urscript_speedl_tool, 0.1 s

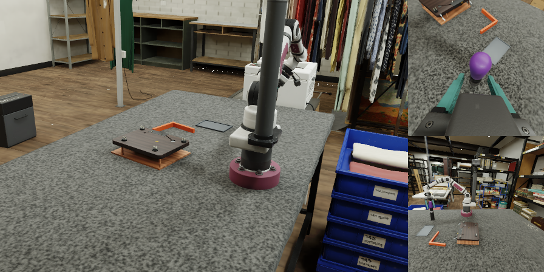R 267 429 1594, -57 82 -6, -11 -1 99, 56. Camera 587, 2 36 93, 100 -4 0

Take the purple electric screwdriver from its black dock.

speedl(in_tool([0.000, 0.000, 0.000, 0.00, 0.00, 0.00]), a=5)
rq_move(77)
